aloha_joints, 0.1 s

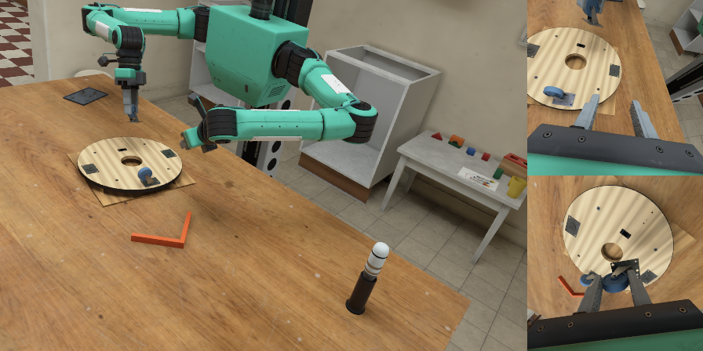R joints 87 28 -81 103 -96 76 -47, 585 0 175, 16 34 -93, -82 -48 -32, 39. L joints 90 59 -93 93 -41 78 -72, 555 246 176, -28 -71 -64, -96 23 16, 49. Torso joints 535. Base. Camera 1305 999 752, -71 -47 -52, -63 75 19
[1.564, 1.035, -1.618, 1.629, -0.715, 1.369, -1.259, 0.44, 1.514, 0.488, -1.411, 1.803, -1.668, 1.332, -0.824, 0.35, 0.535, 0.000, 0.000, 0.000]

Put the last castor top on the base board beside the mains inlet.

[1.694, 1.097, -1.683, 1.746, -0.968, 1.417, -1.020, 0.44, 1.524, 0.477, -1.446, 1.733, -1.638, 1.434, -0.612, 0.27, 0.535, 0.000, 0.000, 0.000]
